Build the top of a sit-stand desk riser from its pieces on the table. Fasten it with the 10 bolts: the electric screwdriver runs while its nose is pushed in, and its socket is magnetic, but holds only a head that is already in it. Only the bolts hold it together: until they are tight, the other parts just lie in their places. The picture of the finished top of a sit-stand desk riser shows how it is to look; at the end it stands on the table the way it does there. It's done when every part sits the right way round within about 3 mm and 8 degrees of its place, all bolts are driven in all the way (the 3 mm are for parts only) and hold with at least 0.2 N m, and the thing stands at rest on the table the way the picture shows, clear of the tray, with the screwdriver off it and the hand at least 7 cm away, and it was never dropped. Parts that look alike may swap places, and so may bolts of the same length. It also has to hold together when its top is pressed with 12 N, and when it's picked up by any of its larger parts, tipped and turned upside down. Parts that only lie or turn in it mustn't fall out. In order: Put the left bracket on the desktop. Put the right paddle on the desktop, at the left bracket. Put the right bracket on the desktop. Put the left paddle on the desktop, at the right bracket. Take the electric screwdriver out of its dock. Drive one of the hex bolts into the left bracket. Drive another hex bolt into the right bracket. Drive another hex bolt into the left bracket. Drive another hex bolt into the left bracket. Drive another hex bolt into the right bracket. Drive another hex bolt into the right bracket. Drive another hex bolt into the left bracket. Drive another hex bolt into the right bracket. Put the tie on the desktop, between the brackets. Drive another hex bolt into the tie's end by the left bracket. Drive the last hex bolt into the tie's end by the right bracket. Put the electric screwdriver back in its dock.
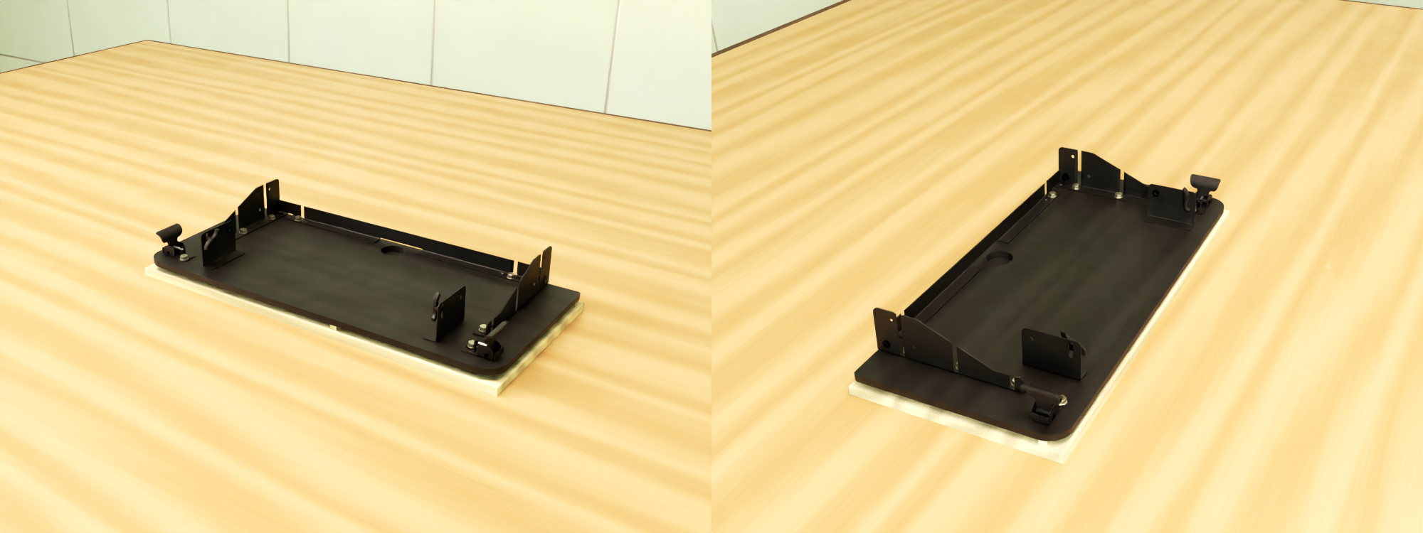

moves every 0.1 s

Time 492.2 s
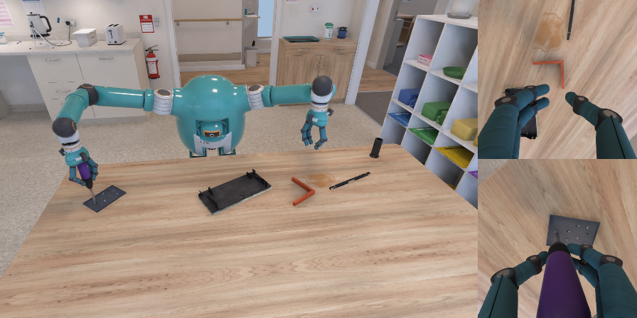C533 R348670476504600500539498592024t500480644i512522646m488520645e334610549 L573639494500600500553500415024t500521645i512480647m488480647e593610560

R486499498500535500500
R485499499500536500500
R485499500500536500500
R487499501500532501500
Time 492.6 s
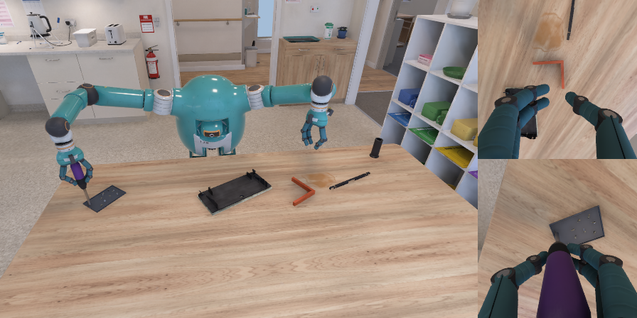C533 R342670475504600498581498559024t500480644i512522646m488520645e334610550 L573639494500600500553500415024t500521645i512480647m488480647e593610560

R489499502500526501500
R491499501500515500500
R493499501
R496499500
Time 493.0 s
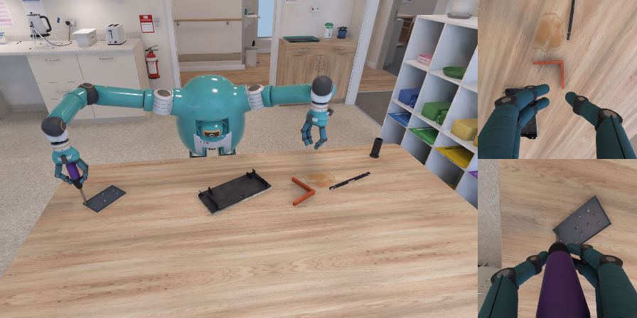C533 R338670475503600498593498538024t500480644i512522646m488520645e333610551 L573639495500600500553500415024t500521645i512480647m488480647e593610560

R498497500m500478491
R500493498501498501500
R503489495503496503500
R510491487510491506500e515499468
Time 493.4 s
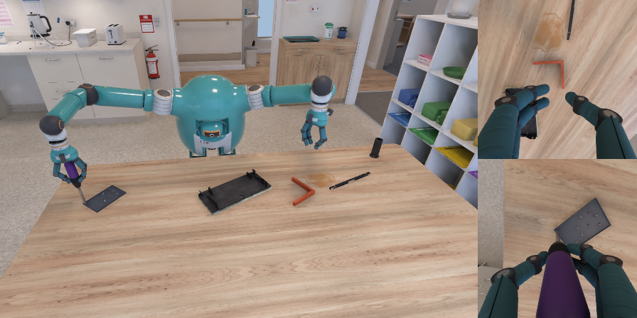C533 R337668475502600500592499540024t500480644i512522646m488520645e334610549 L573639495500600500553500415024t500521645i512480647m488480647e593610560

R518496481516486509500
R524500479518484512500
R526505482518484513500
R526507485516483514500
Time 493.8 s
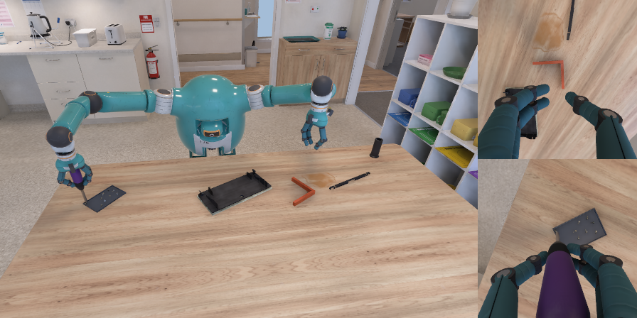C533 R346668467484596523581500559024t500480644i512522646m488520645e347611528 L573639494500600500553500415024t500521645i512480647m488480647e593610560

R526509489515483515500e535505464
R527511492514484516500
R528512494513485516500
R527514496511485516500e532503477
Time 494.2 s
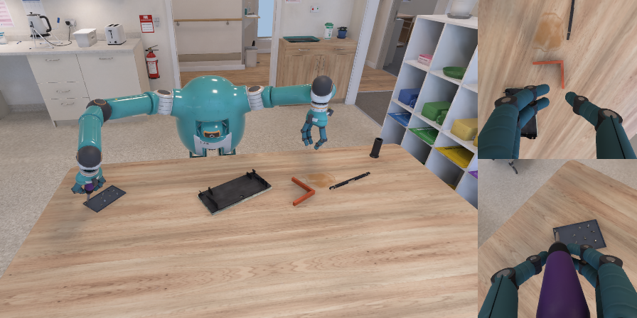C533 R357672464456583535564502577024t500480644i512522646m488520645e361615514 L573639494500600500553500415024t500521645i512480647m488480647e592611560

R526517499510485516500e534499479
R526517502509485516500e534497482
R525519505509485517500e534501484 Le500503499
R523519507507486517500
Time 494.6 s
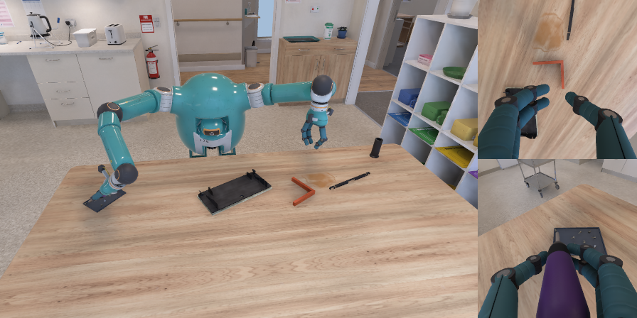C533 R367680464429563532544504590024t500480644i512522646m488520645e376614506 L573639494500600500553500415024t500521645i512480647m488480647e593609561

R520519509506487516500
R517513507504489513500
R512515508504491511500e519510493
R508512505502494507500
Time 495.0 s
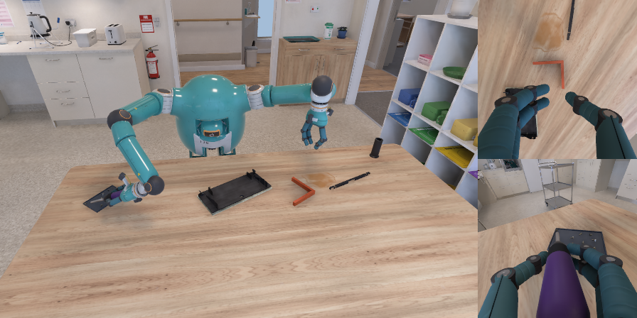C533 R374687467413544523527504596024t500480644i512522646m488520645e385619502 L573639495500600500553500415024t500521645i512480647m488480647e593610560

R504509503501497504500
R501505502
hold
hold
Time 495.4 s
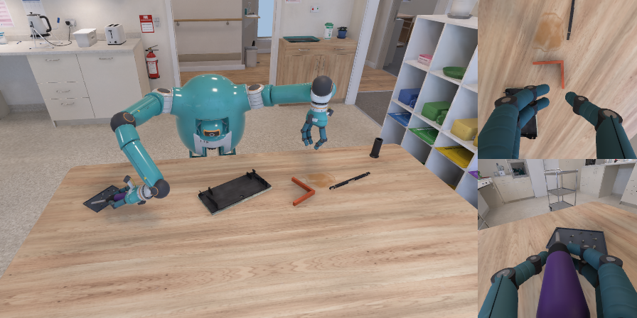C533 R375689468411541521524504597024t500480644i512522646m488520645e387621501 L573639494500600500553500415024t500521645i512480647m488480647e593610560

hold
hold
hold
hold
hold
hold
hold
hold
hold
hold
hold
hold
hold
hold
hold
hold
hold
hold
hold
hold
hold
hold
hold
hold
hold
hold
hold
hold
hold
hold
hold
hold
hold
hold
hold
hold
hold
hold
hold
hold
hold
hold
hold
hold
hold
Rt500527487
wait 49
R500500500
R496500501
R492500501499500500500
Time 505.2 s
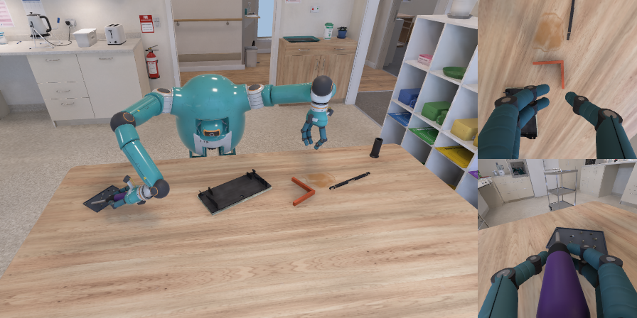C533 R374689468411541521524504597024t500480644i512522646m488520645e387621501 L573639494500600500553500415024t500521645i512480647m488480647e593610561

R488501502
R487501503499500500500
R491501502
R495501501
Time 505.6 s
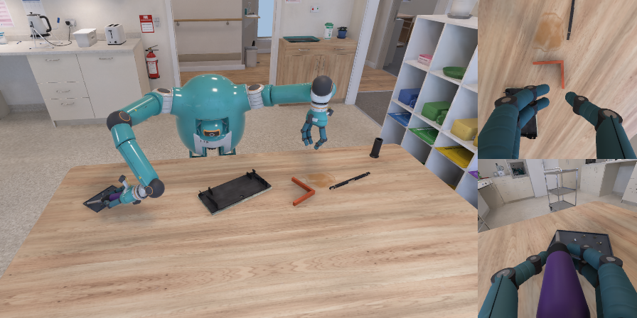C533 R369690469411541520524506597024t500480644i512522646m488520645e383621502 L573639494500600500553500415024t500521645i512480647m488480647e593610560

hold
R499500500
hold
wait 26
R500500501i500477491
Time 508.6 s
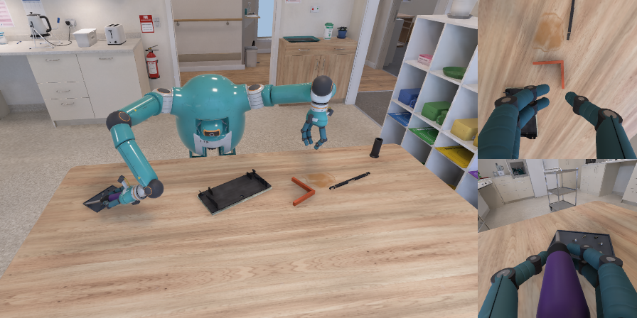C533 R369690469411541520524506597024t500480644i512522646m488520645e383621503 L573639494500600500553500415024t500521645i512480647m488480647e593610561

R499500501
R498500501
R498500501
R498500501499501500500
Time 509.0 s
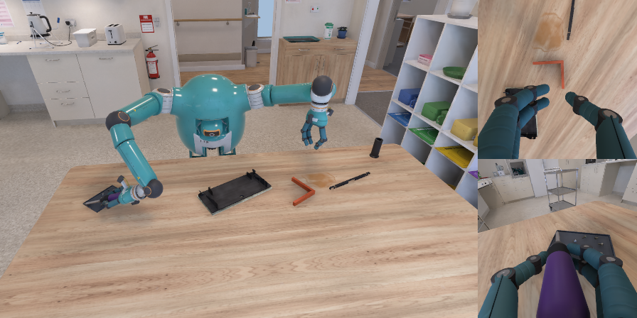C533 R368691469411541520525506597024t500480644i512522646m488520645e382621503 L573639494500600500553500415024t500521645i512480647m488480647e593610561

R498499502
R498499502498501500500
R498499501496501501500
R499499501495502501500
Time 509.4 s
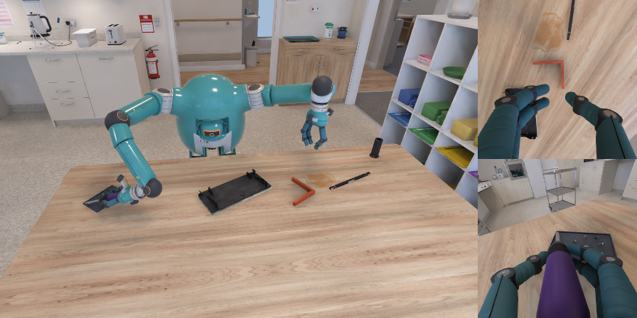C533 R367691470411541520526510596024t500480644i512522646m488520645e381621503 L573639494500600500553500415024t500521645i512480647m488480647e593610561

R499499501493503501500
R499499501493503501500
R499499500493503501500
R500499501493503502500
